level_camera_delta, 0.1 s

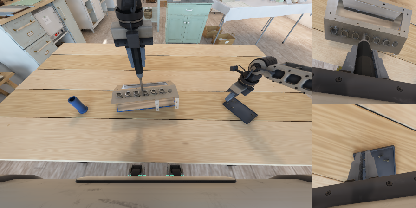R 396 453 356, -2 100 4, 84 0 54, 7. L -65 231 342, 0 100 1, 99 0 13, 28. Base. Head 0 55. Camera 491, 0 82 57, 100 0 0

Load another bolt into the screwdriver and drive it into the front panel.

R500500500500500500501 L500499500500500500472 B500500500
